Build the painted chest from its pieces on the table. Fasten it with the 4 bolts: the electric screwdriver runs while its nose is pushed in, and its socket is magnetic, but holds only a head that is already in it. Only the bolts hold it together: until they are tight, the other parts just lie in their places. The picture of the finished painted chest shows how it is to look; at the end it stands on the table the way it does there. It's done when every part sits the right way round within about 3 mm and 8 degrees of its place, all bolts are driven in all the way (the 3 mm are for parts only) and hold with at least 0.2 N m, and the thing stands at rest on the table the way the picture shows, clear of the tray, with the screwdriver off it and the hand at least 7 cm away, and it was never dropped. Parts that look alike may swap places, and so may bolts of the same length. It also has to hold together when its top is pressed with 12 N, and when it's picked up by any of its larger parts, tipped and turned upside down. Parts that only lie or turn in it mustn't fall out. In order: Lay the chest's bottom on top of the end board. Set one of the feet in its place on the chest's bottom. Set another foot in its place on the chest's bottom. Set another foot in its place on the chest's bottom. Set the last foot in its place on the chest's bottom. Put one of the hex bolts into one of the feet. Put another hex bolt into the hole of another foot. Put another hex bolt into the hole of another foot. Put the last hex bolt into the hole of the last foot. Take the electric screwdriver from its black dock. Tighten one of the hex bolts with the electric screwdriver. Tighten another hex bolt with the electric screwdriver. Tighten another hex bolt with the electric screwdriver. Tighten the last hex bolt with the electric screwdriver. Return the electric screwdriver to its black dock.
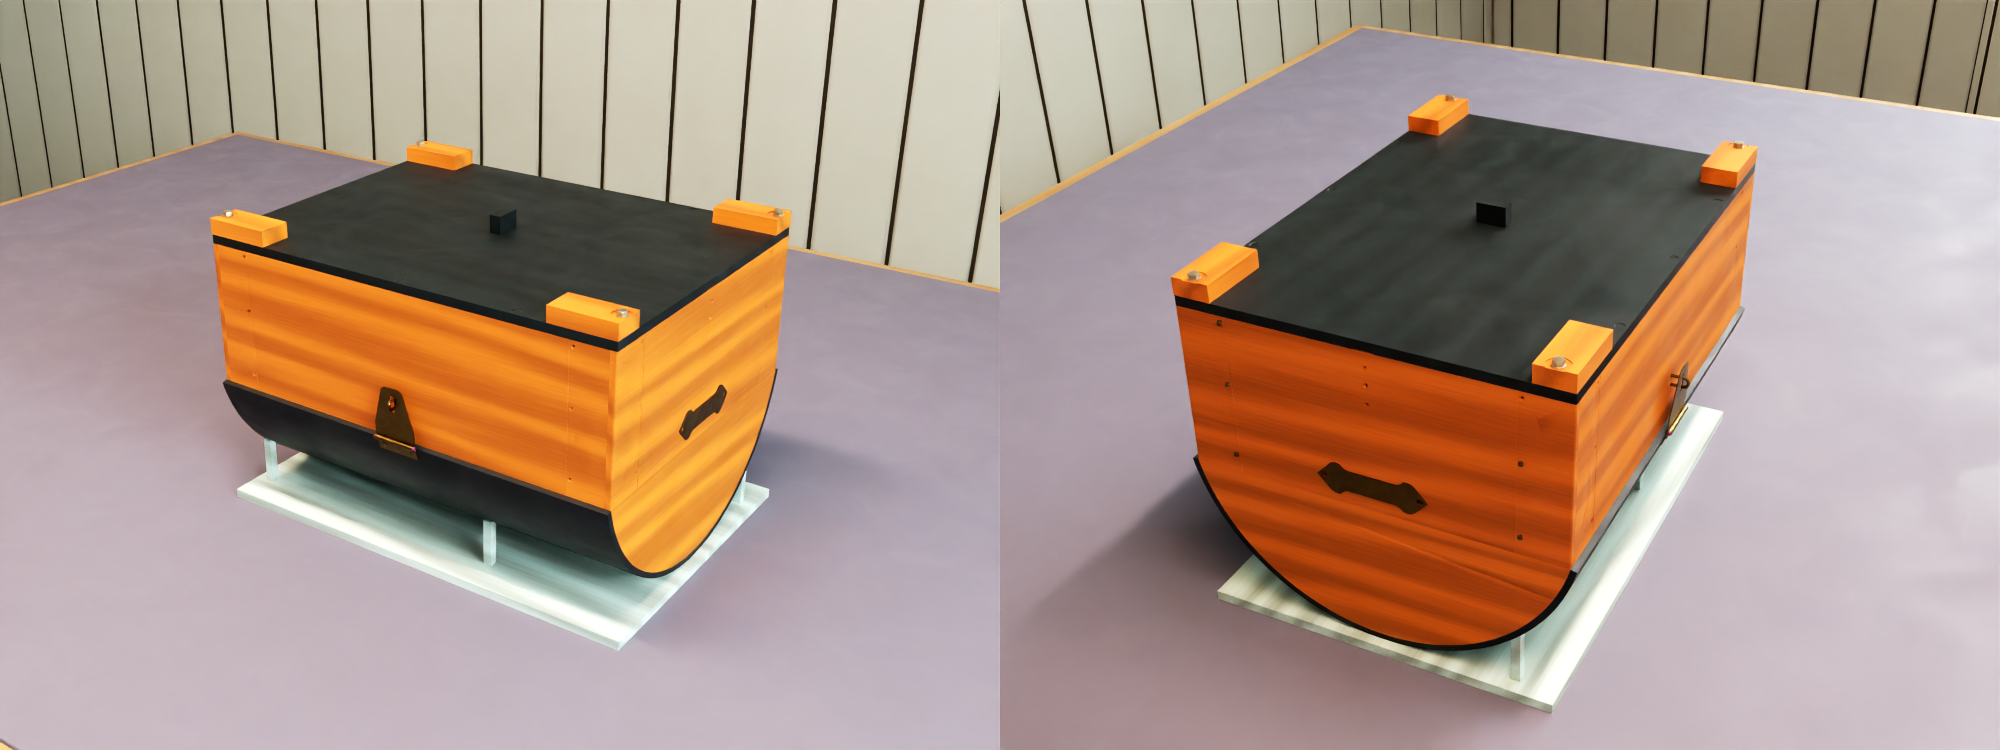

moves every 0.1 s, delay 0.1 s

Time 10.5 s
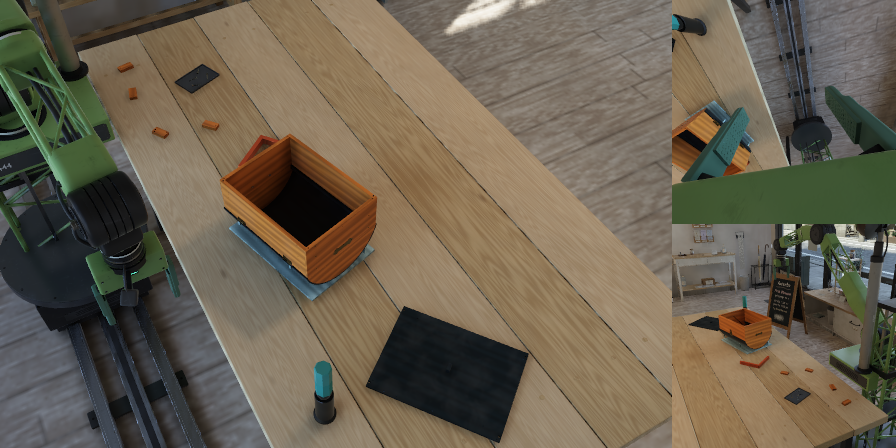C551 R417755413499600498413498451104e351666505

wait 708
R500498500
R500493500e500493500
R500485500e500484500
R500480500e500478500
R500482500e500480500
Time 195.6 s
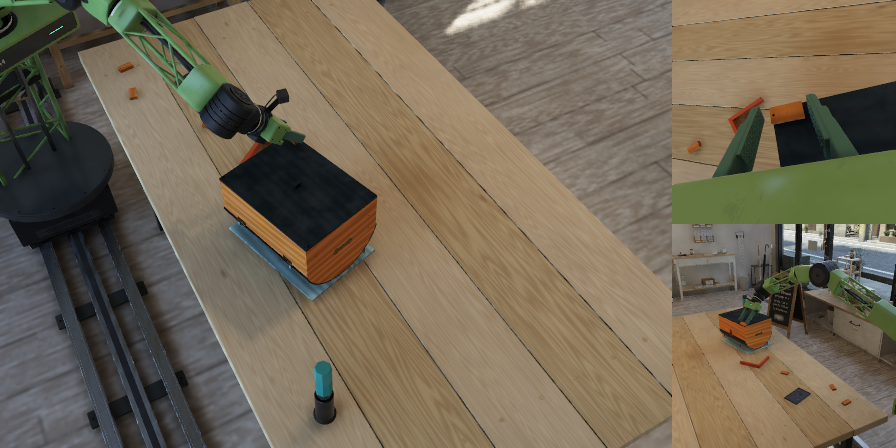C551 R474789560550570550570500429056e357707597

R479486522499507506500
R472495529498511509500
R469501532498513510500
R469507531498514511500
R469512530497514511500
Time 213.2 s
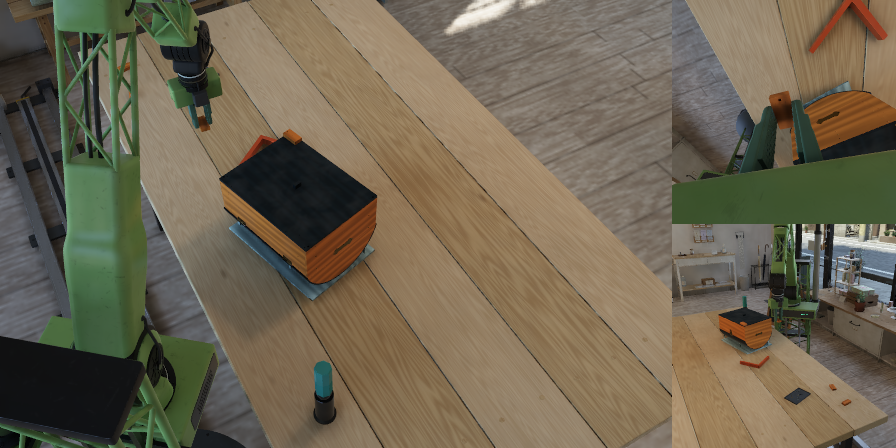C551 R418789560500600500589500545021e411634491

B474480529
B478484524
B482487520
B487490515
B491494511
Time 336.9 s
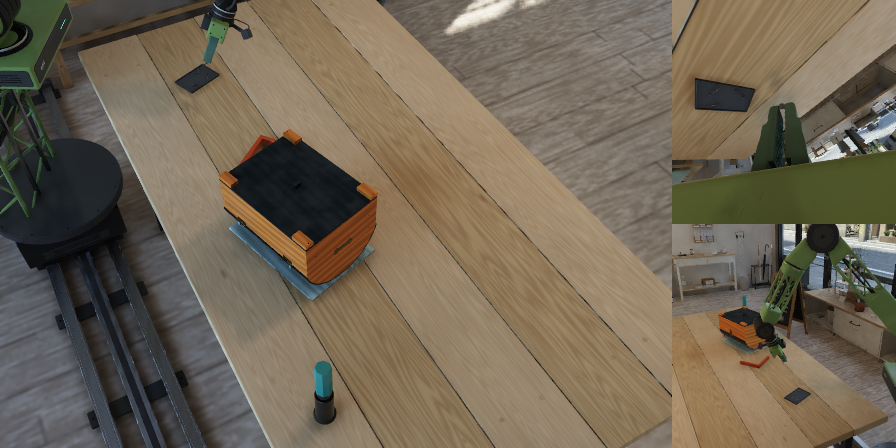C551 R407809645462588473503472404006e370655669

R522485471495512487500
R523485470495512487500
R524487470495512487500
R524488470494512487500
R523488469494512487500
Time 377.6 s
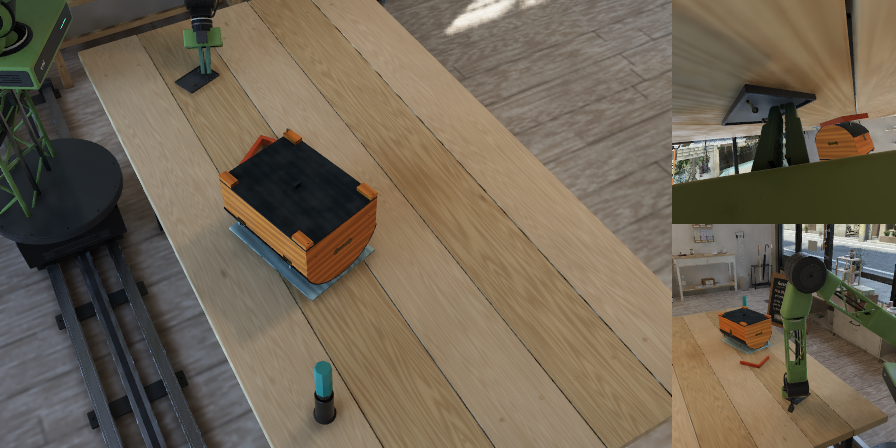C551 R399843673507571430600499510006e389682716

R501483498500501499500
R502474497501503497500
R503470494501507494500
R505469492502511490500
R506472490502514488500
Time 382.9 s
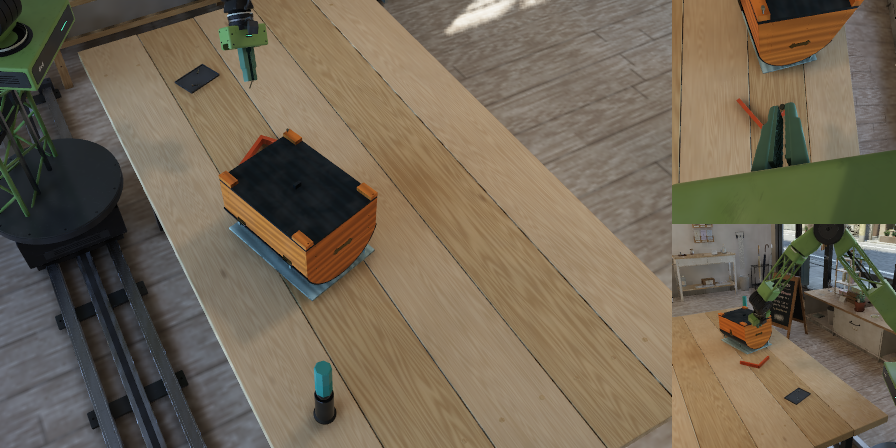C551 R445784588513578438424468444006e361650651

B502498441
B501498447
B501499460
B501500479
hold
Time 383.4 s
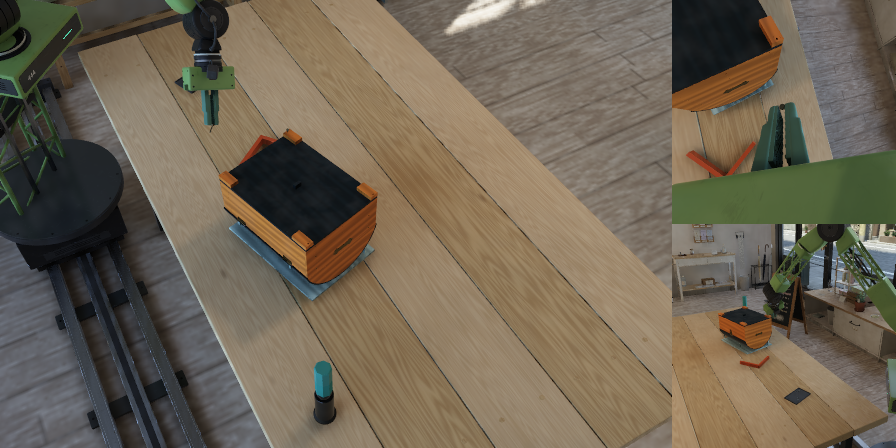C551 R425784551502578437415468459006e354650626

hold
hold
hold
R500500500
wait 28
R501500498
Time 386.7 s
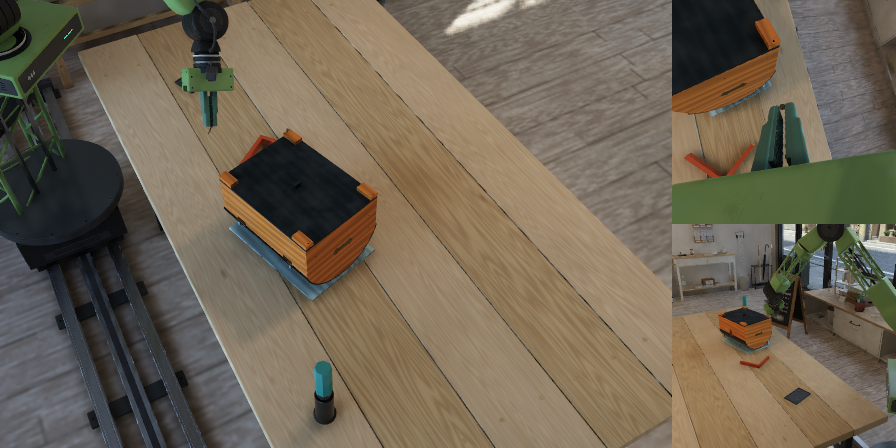C551 R425784551501578437415468459006e353650626

R502499494500501499500
R503499490500503498500
R505498486500505495500
R507498482499508492500
R508498479499510490500
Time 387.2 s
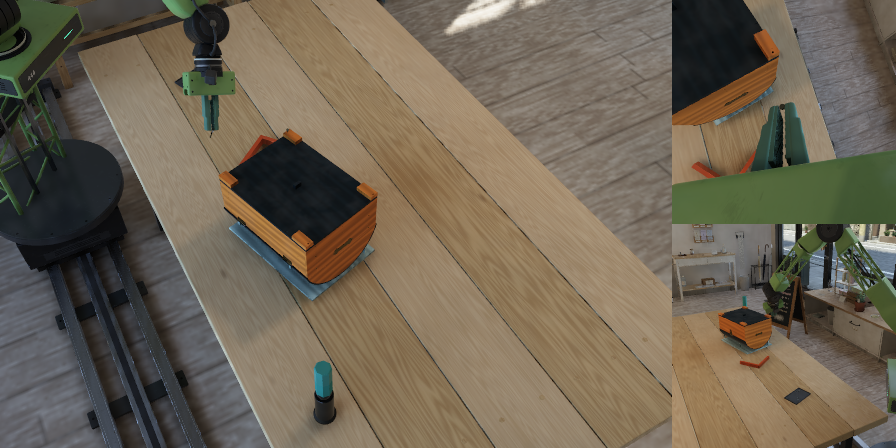C551 R427783546502578437411473464006e354651623

R509499477499512489500
R508499474499513488500
R507500474499513488500
R509500475500513488500
R509502477500512488500
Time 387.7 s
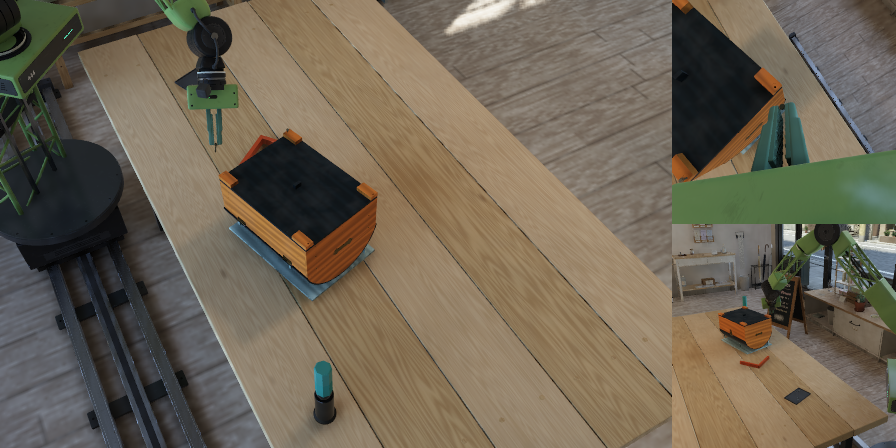C551 R431783533503577436401492486006e355655617

R507504479499510490500
R505506483499508492500
R505510488499506494500
R503512492499504496500
R502510496
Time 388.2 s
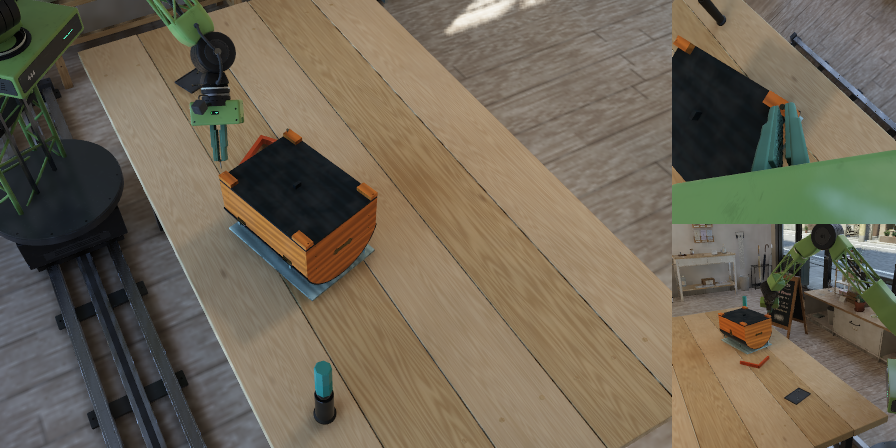C551 R434787524504576435400507502006e358660611

R500506499
hold
R500501500
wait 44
R500501500
R500503501
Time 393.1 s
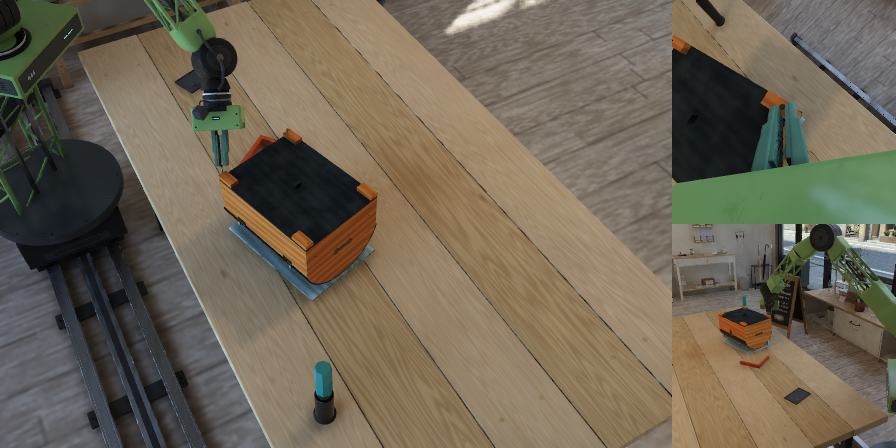C551 R434789524505575434400508502006e359662609

R501503501
hold
hold
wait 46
R499501500
R499502500
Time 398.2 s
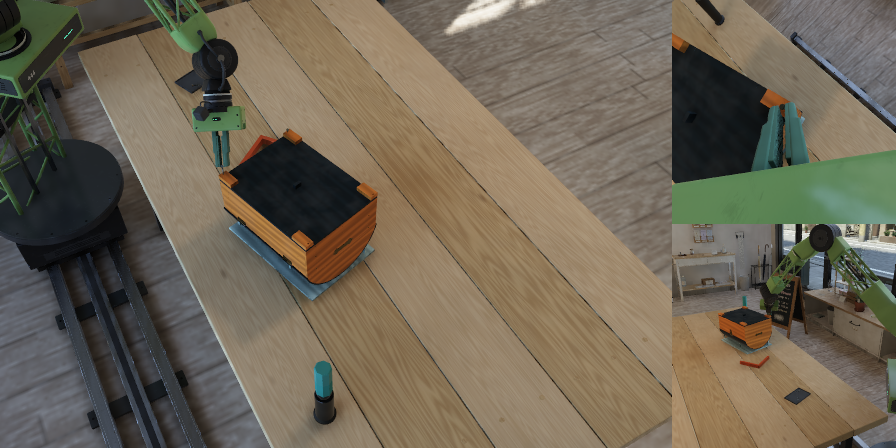C551 R435790524505575434400508502006e360662609

hold
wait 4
R500501500
R501502500
R501504500
R500506501
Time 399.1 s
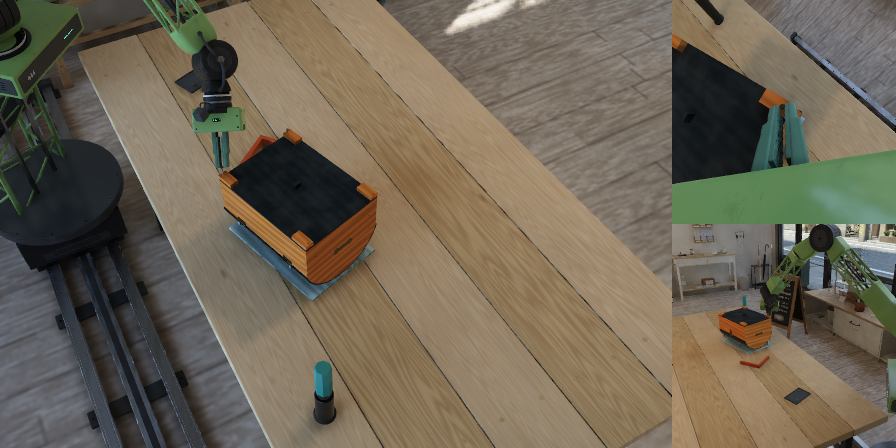C551 R434791524505575434400508502006e360663609

R500506501
R500504500
R500502500
hold
hold
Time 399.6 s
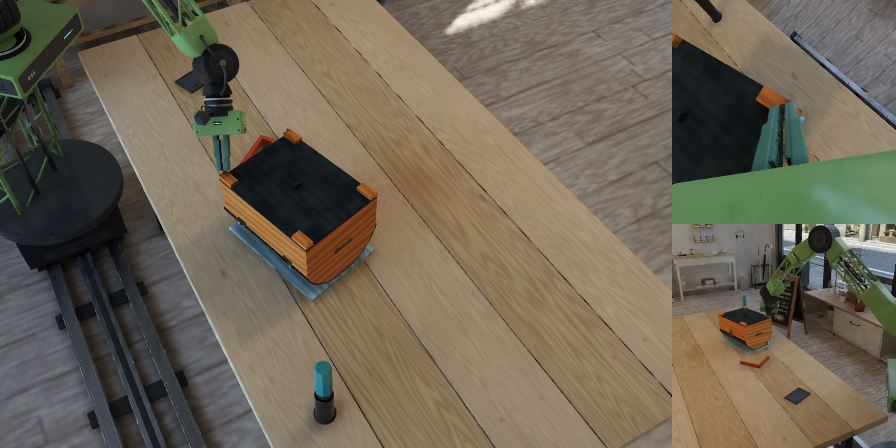C551 R435793524505575434400508502006e361664609

hold
hold
hold
hold
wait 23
R500500500501500500514
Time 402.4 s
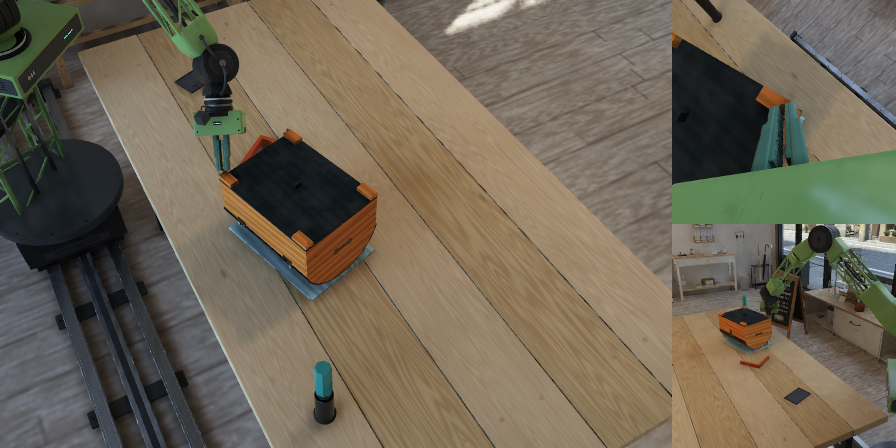C551 R435793524505575434400508502006e361664609

R500500500501500500508
R500500500500500500500
hold
hold
hold
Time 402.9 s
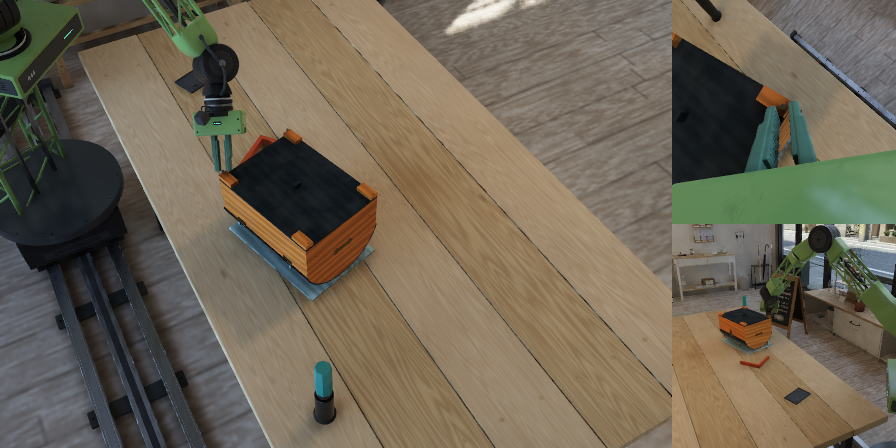C551 R435793524505576435400508502014e361664609

hold
hold
hold
hold
hold
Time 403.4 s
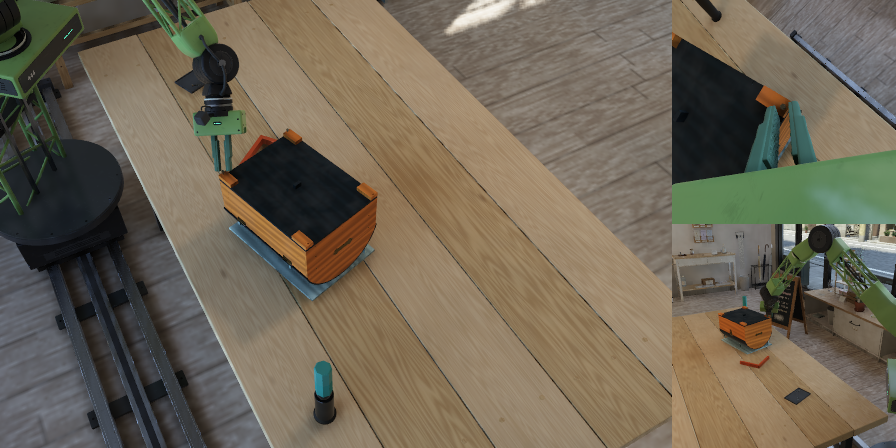C551 R435793524505576435400508502014e361664609

hold
hold
hold
hold
hold
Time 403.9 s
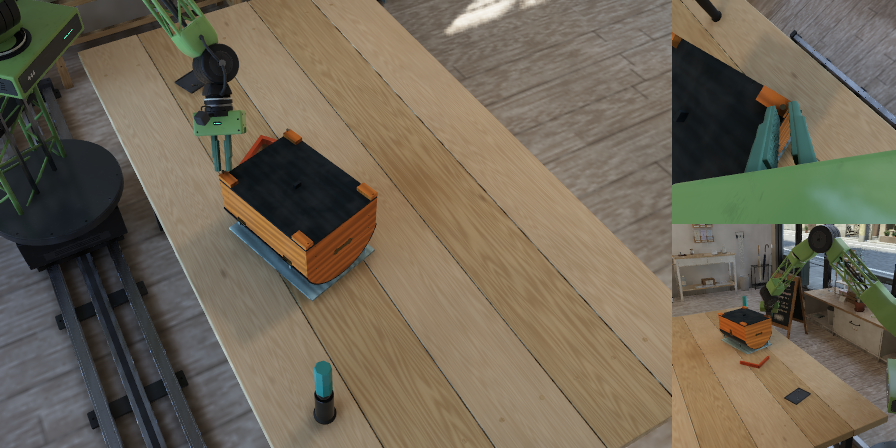C551 R435793524505576435400508502014e361664609

hold
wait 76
R500497500
R500492500
R499485505
R497480512501500500500
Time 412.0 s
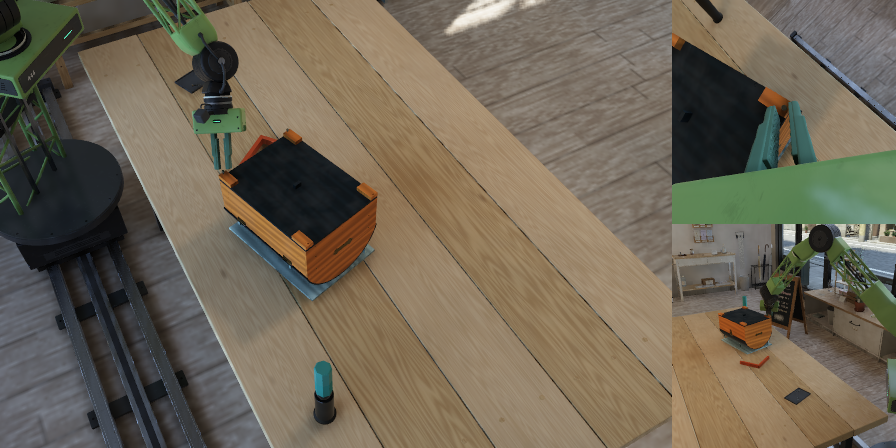C551 R435791524505576435400508502014e361663609

R493481525503500500500
R488487538506500500500
R487496548510500500500
R488503552513500499500
R488508553514501499500
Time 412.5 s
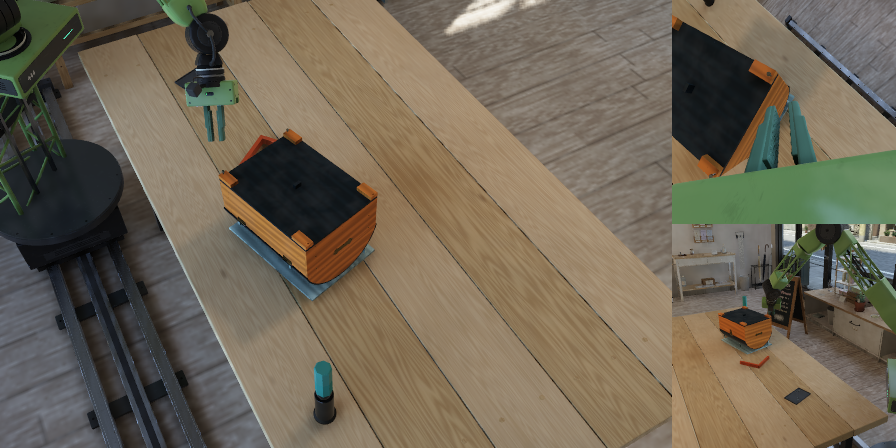C551 R430784542505582443400508503014e354653618

R487510555515501500500
R487511555515500500500
R487512553515500500500
R488512553516500500500
R488510553516500500500
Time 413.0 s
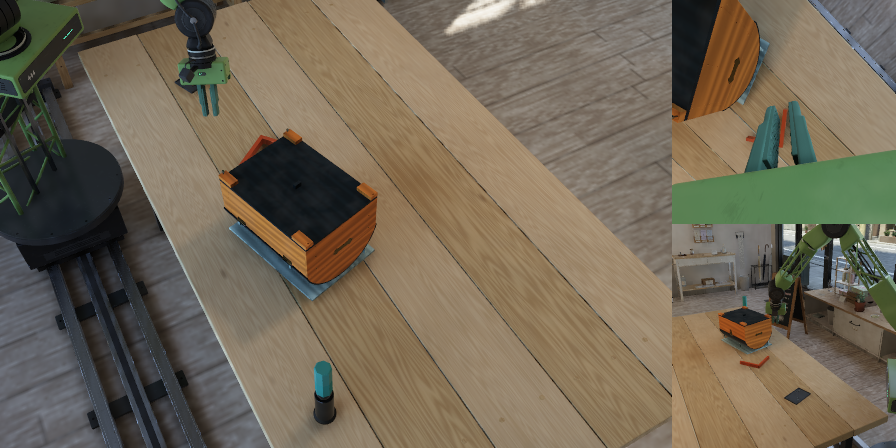C551 R423790570505594465400508506014e349646627

R486509553516500499500
R486510554516500499500
R487511553515500500500
R488512553515500500500
R488514552516500500500
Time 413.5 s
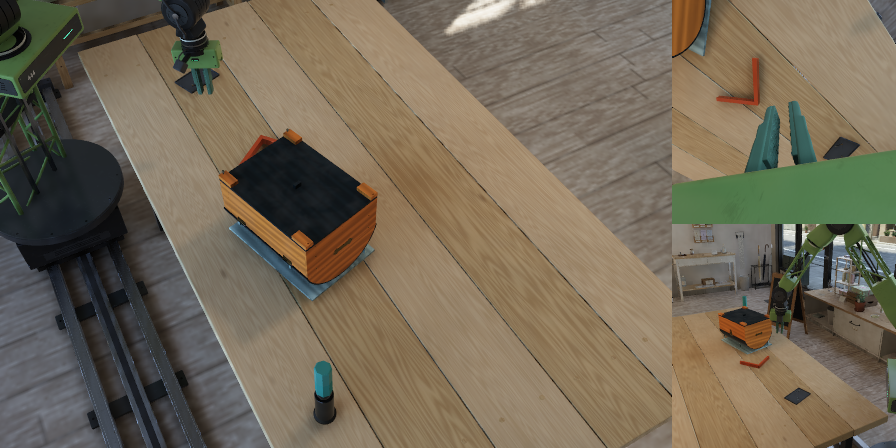C551 R415795599506599491401507508014e346642633

R486514552516500499500
R485514552516500499500
R485513553515500500500
R486515552515500500500
R487517552516500499500
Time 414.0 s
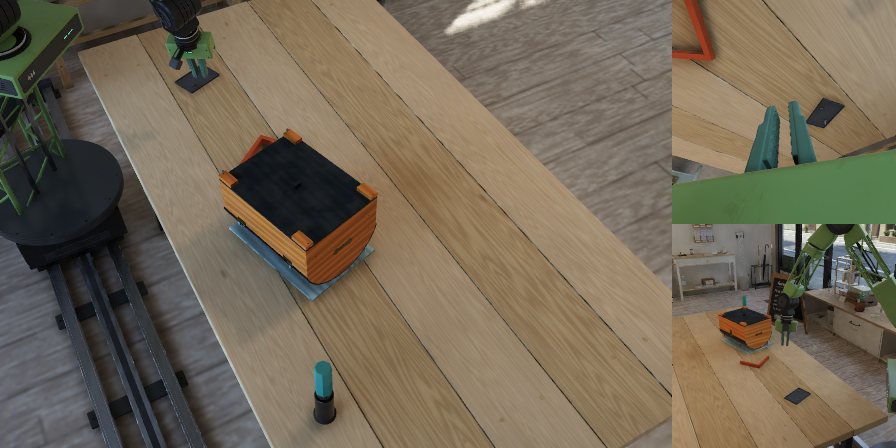C551 R407802626506598517401505510014e346641637

R489518551516500499500
R490517550515500500500
R490518550515500500500
R489520548516500499500
R488523547516500499500
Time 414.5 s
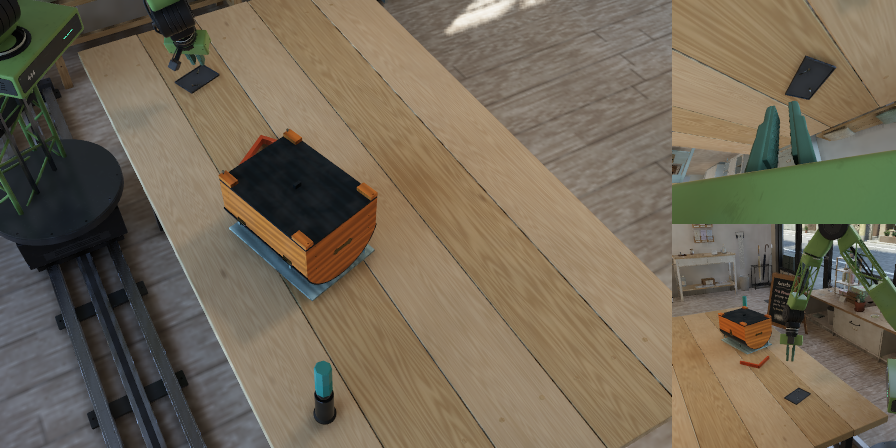C551 R401812653507590543401503511014e354646639

R488525546516500499500
R489528545515500499500
R489530541514500500500
R491531535512500500500
R493531529509500500500
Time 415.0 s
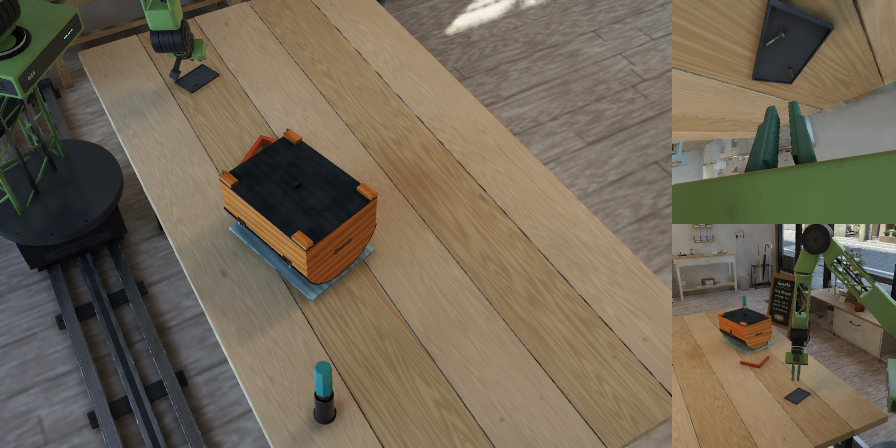C551 R395826677507576564401500511014e372661640

R495529521505500500500
R496524511503500499500
R498518504
R500512502
R500506501
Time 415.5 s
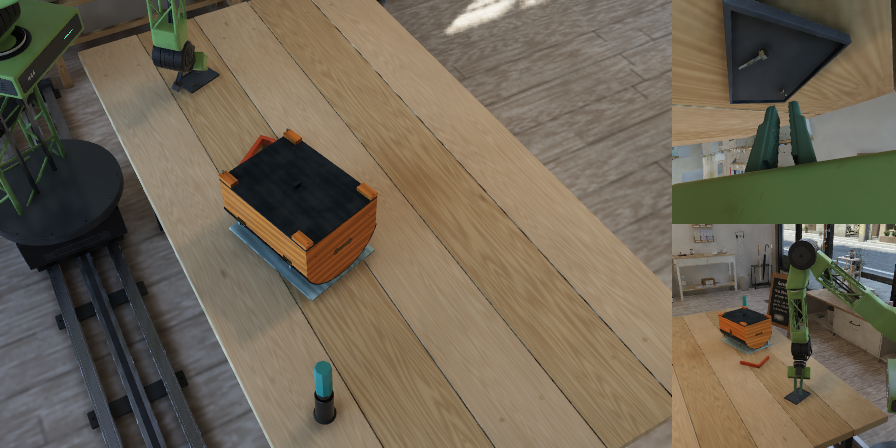C551 R392838684508571570401500511014e386677640

R500502500
hold
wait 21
R500501500
R499502500
R498503500
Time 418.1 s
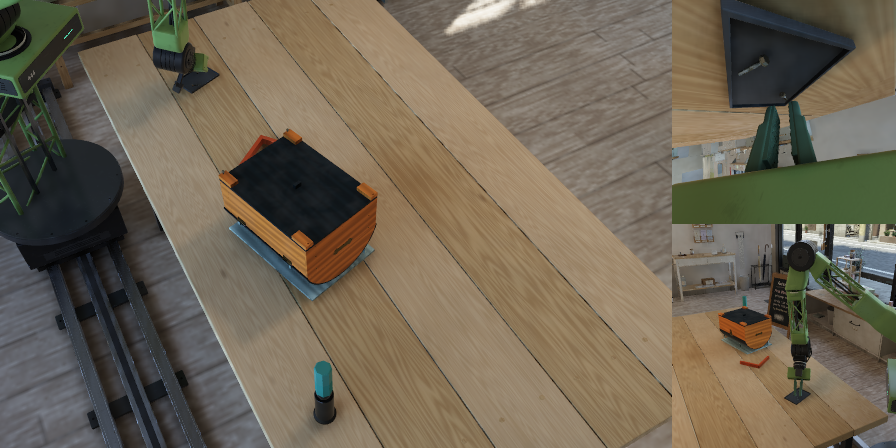C551 R392839685508571570401500511014e388679639

R498503500
R499503500
R499504500
R500505500
R500505500
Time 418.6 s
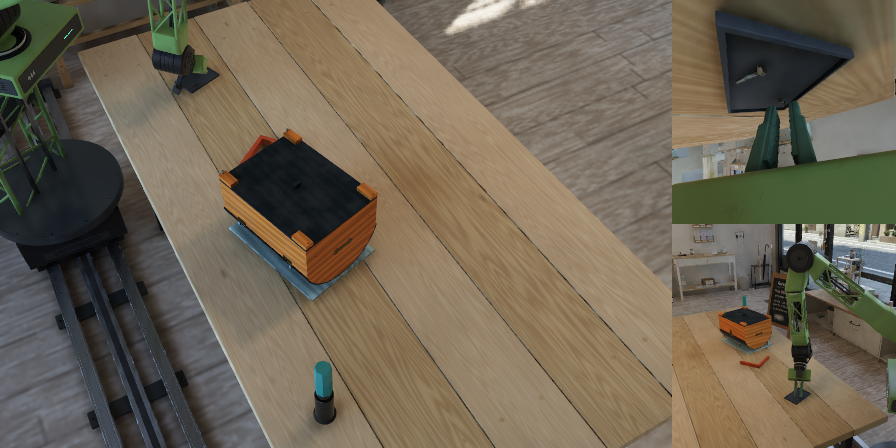C551 R392841685508571570401500511014e389680639

R500505500
R500505500
R500500500
hold
hold
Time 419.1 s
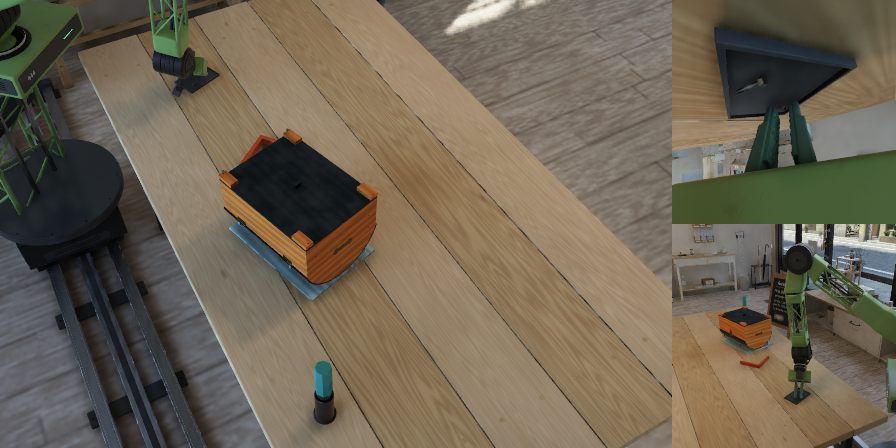C551 R392843685508571570401500511014e390682639

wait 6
R500500500500500500486
hold
R501501501
hold
hold
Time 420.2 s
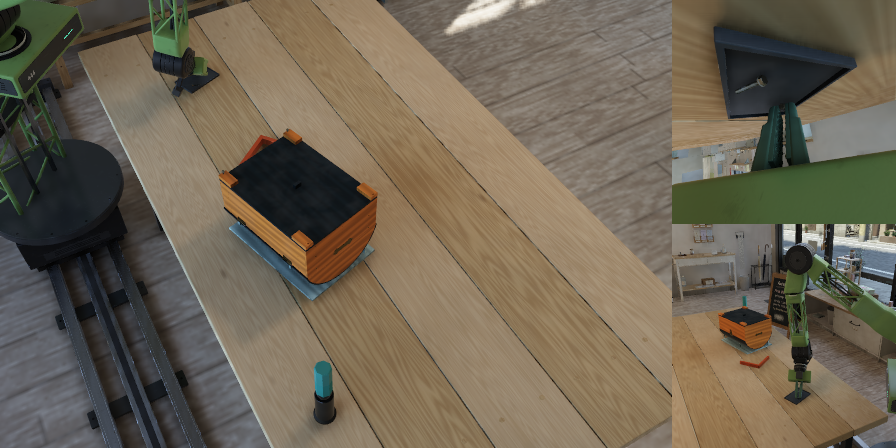C551 R392843685508571570401500511006e390682639

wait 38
R500500500
R500495500
R501489499
R503479496499500500500
R507472491
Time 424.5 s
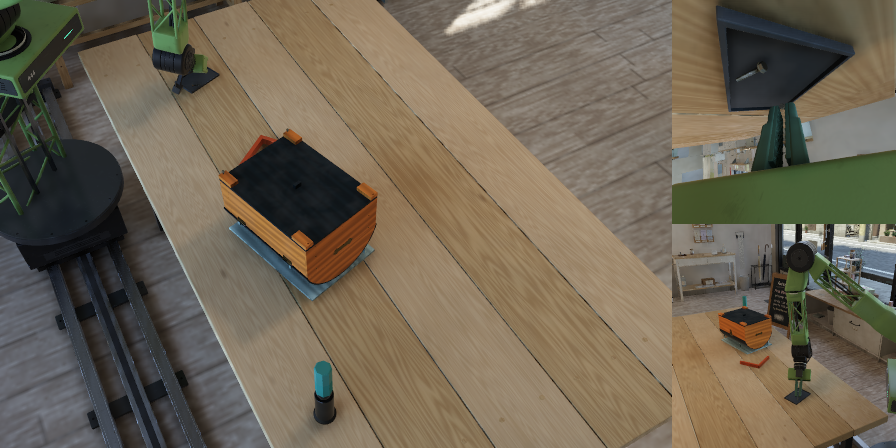C551 R392839684508571570401500511006e388679639

R513466481497498499500
R519466471495497498500
R522469465493496497500
R525473462491494496500
R527476461490493495500
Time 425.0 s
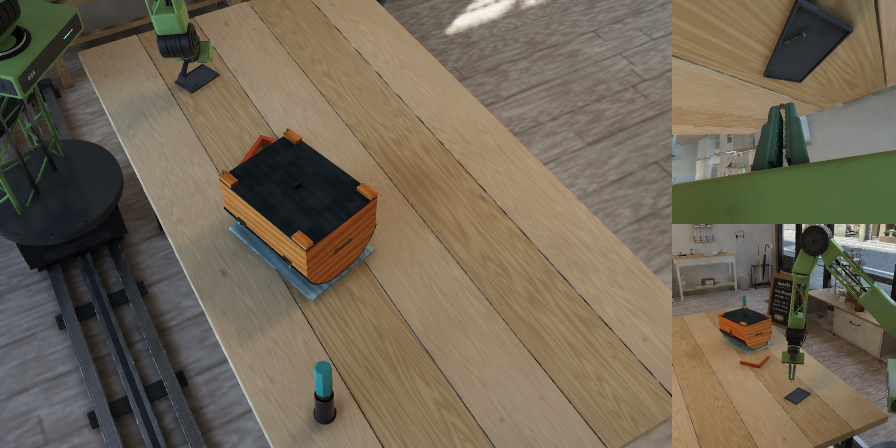C551 R401823671507577564400504506006e373663638

R528478460489493494500
R528481460489493495500
R529482459489494495500
R530483459489494494500
R531484459489493494500
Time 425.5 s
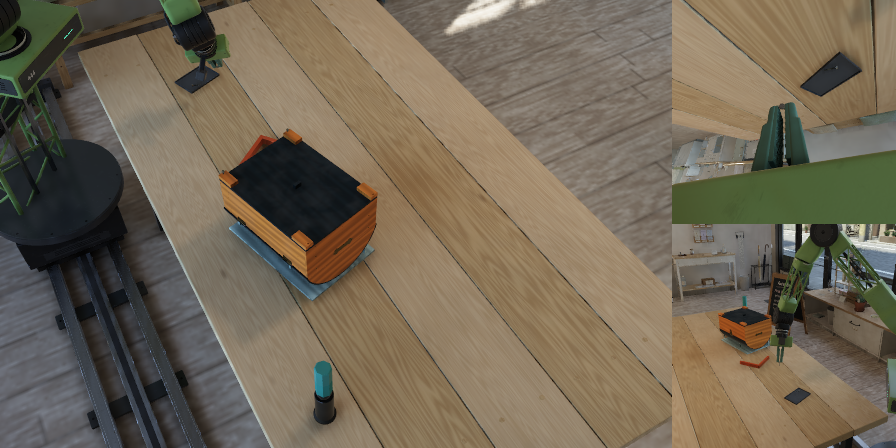C551 R417812649508587549401514491006e363654635

R531485459489493495500
R531486457489493495500
R531486457489493494500
R531487457489493494500
R531489457489493494500
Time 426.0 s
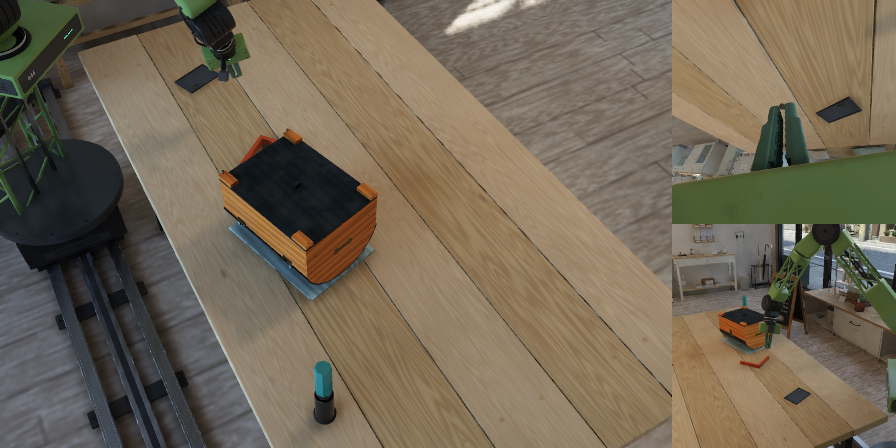C551 R433803626512594532405520475006e360652632

R532490457489493494500
R532489457489493494500
R532489457489494495500
R532489458488494495500
R533491458488493494500
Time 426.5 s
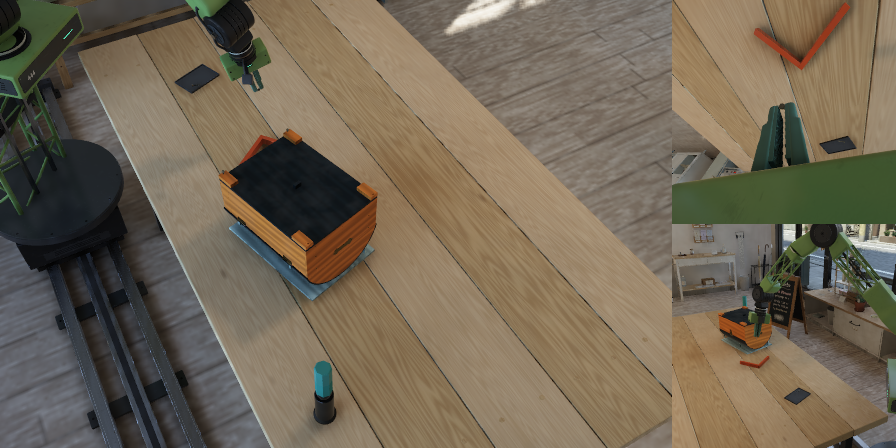C551 R450797603518597515412523459006e361656627

R532491457489493494500
R532492455489493494500
R531493455489493494500
R531493456489493494500
R533493456489493494500
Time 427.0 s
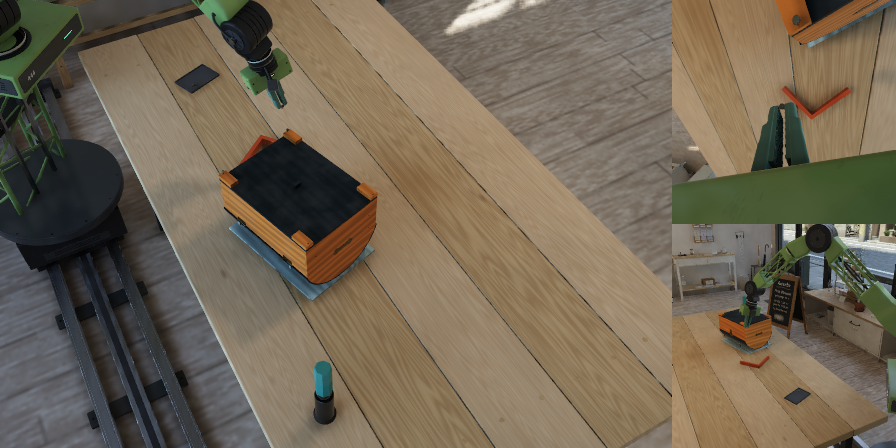C551 R468792579527596499420522444006e366662621

R535493456489493495500
R536492456489493495500
R535491456489493494500
R534493456488493494500
R534494455488493494500
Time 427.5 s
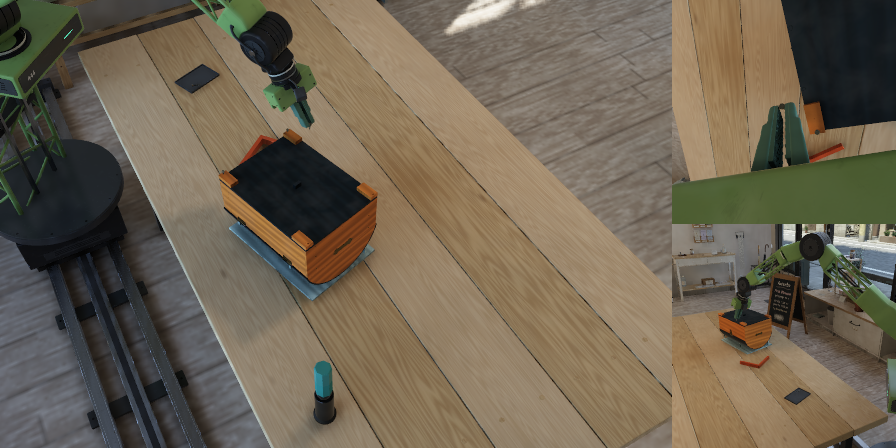C551 R486786555537592485430516430006e372672613

R535494455489493494500
R534494456489493494500
R534495457489493494500
R534496457489493494500
R534499457490494494500
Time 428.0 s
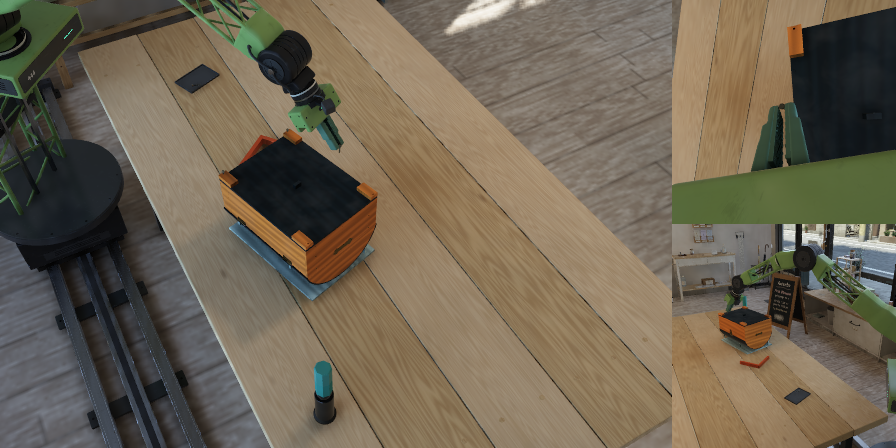C551 R504782532548583473441507420006e379686603

R534502459492495495500
R529505463494496496500
R524508468496497498500
R518512477
R513517486499499499500
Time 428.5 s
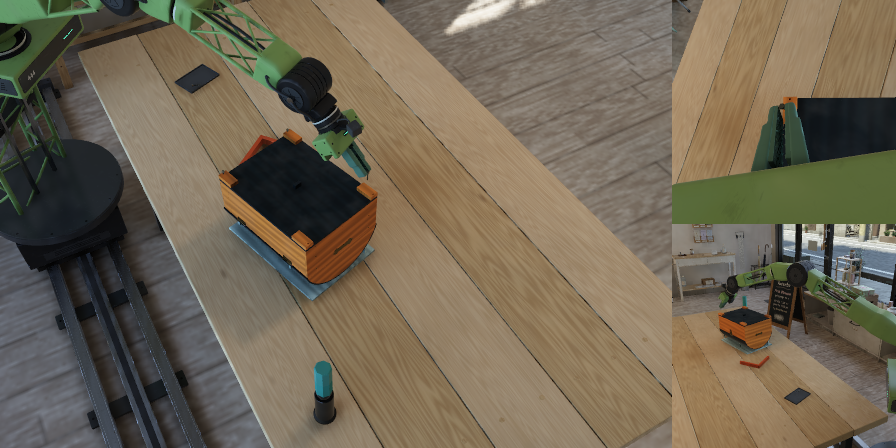C551 R519783512555577467448501415006e387708593

R507515494
R502510498
hold
R500503500
hold
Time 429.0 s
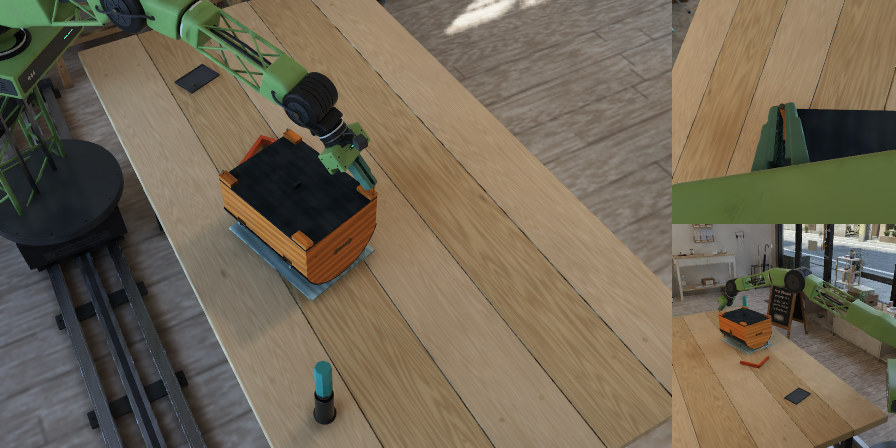C551 R522789509556576467448501415006e390717590

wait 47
R500501500
R500503500
hold
hold
hold
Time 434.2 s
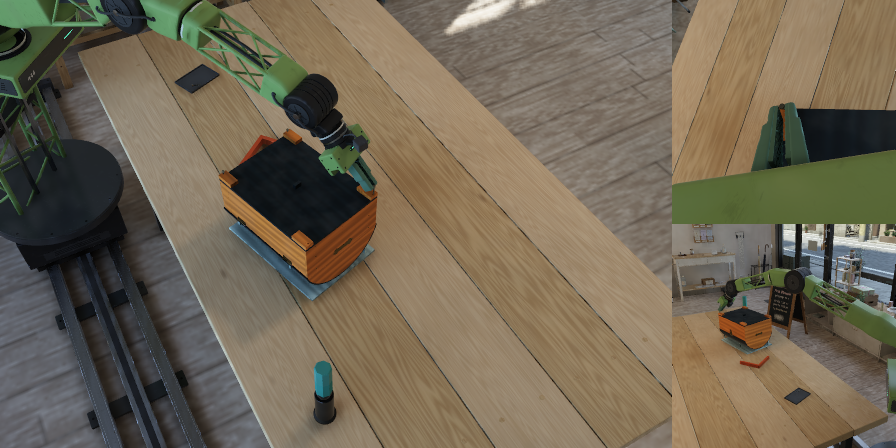C551 R522789509555577467448501415006e390717590

hold
hold
hold
hold
hold
hold
hold
hold
hold
hold
hold
hold
hold
hold
hold
hold
hold
hold
hold
hold
hold
hold
hold
hold
hold
hold
hold
hold
hold
hold
hold
hold
hold
hold
hold
hold
hold
hold
hold
hold
hold
hold
hold
hold
hold
hold
hold
hold
R500501500
R500501501
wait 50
R499500500
hold
